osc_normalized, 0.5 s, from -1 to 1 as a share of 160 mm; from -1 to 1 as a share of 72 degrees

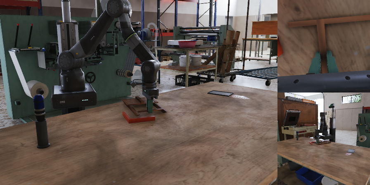R 449 365 19, -1 0 -100, -100 1 1, 13. Base. Camera 1676 -72 420, -93 29 -23, 30 95 -1

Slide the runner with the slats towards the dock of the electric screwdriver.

[0.122, -0.187, -0.001, 0.005, 0.000, 0.018, 1.00, 0.000, 0.000, 0.000]
